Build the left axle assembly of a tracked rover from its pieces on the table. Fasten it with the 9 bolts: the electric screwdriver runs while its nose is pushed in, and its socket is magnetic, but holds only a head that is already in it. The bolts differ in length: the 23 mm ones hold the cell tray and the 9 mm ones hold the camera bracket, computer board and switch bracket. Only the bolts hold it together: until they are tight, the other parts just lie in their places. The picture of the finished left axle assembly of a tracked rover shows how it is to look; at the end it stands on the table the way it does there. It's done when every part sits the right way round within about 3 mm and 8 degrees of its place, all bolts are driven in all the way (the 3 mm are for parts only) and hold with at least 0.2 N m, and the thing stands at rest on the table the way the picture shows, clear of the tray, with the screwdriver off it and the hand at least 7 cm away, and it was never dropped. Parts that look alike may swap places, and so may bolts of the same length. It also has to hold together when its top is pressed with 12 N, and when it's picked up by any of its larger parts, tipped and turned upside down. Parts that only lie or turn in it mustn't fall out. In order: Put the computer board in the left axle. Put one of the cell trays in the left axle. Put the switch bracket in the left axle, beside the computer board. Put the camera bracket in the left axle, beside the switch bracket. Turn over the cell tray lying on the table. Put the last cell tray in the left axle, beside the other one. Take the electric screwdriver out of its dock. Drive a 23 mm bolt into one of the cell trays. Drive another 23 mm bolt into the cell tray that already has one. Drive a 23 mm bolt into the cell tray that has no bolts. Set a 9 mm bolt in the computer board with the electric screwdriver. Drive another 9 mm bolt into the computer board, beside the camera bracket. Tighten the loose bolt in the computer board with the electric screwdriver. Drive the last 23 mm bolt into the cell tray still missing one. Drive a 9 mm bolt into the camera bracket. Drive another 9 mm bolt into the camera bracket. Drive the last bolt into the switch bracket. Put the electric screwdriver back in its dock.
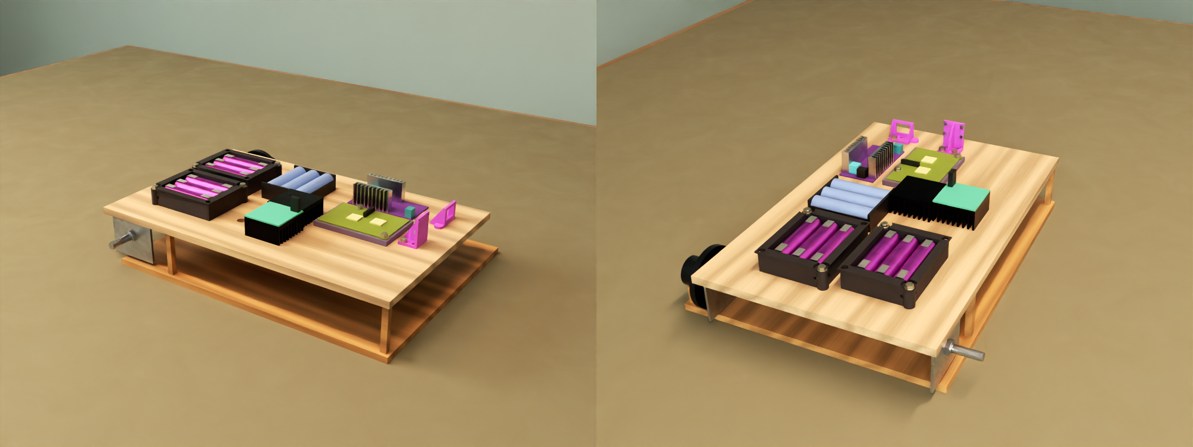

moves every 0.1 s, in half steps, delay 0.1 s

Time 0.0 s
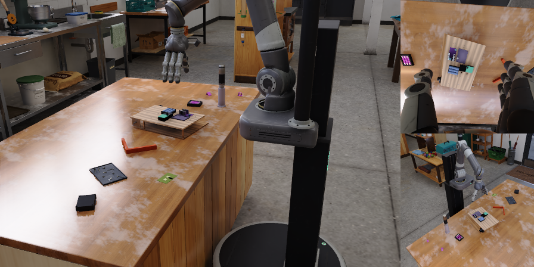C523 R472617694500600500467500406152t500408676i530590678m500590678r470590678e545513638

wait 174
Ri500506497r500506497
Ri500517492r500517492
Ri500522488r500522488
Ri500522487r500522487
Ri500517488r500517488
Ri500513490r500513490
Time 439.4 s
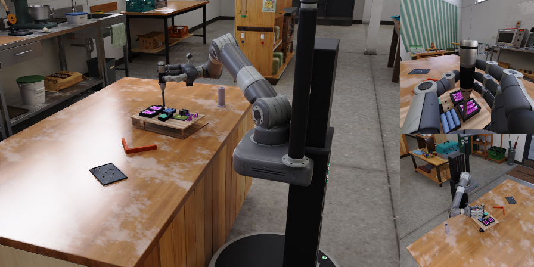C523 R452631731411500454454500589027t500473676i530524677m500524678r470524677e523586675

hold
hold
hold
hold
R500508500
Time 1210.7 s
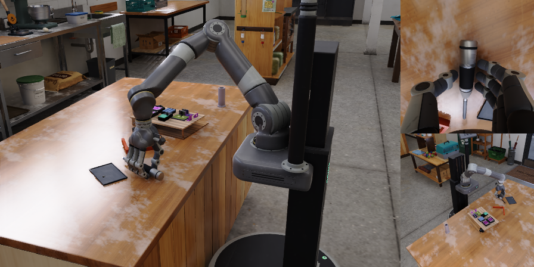C523 R445681589501600500432501427040t500467676i530530678m500530678r470530678e512568648

hold
Rt500506500i500495500m500496500r500495500
hold
Rt500506500i500495500m500496500
Rt500501499i500495499m500496500r500495500
Ri500499500m500496500r500495500
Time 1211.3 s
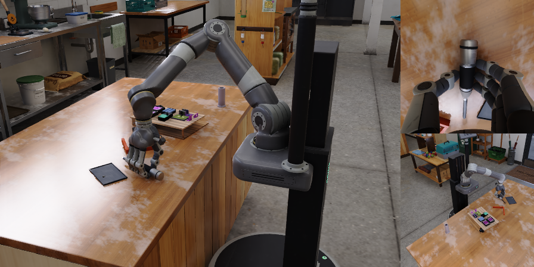C523 R445681589501600500432501427032t500471676i530526678m500527678r470526678e512568648

Rm500496500r500501500
Rt500512497i500495499m500497499r500496499
Rt500522493i500489497m500493498r500491497
Rt500530488i500485495m500487495r500485495
Rt500527489i500485495
Rt500527489i500484495m500486495r500484495
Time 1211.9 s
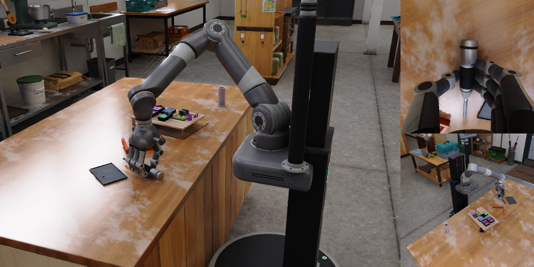C523 R445681589501600500432501427028t500474675i530525678m500525678r470525678e512568648

hold
hold
hold
hold
hold
hold
Rt500526489
hold
hold
Rm500486495
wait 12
Ri500484494
Rt500526490
hold
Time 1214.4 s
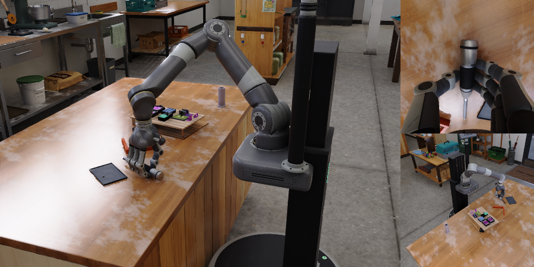C523 R445681589501600500432501427028t500474675i530525678m500525678r470524678e512568648

hold
hold
Ri500484495
hold
hold
hold
Rm500486495
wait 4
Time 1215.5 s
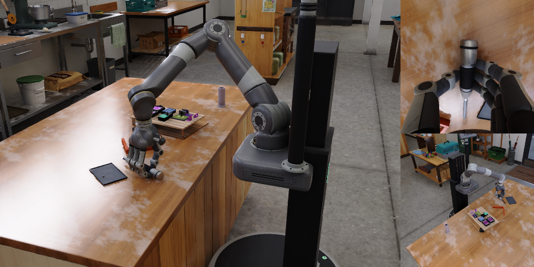C523 R445681589501600500432501427028t500473676i530524678m500524678r470524678e512568648

R500498500
R502496500
R502486500
R502474500500502500500
R502460504496506496500e518494509
R505454512492510492500r500484494
R507452522487516489500
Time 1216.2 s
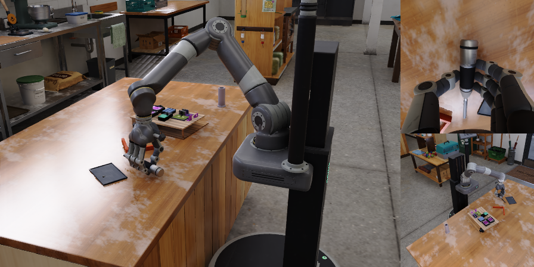C523 R446676589502600499430501428028t500473676i530524678m500524678r470524678e514566648

R507454528485520485500
R506456534481522483500
R504456538479524483500
R506458540477526483500
R504458542477526483500e526522541
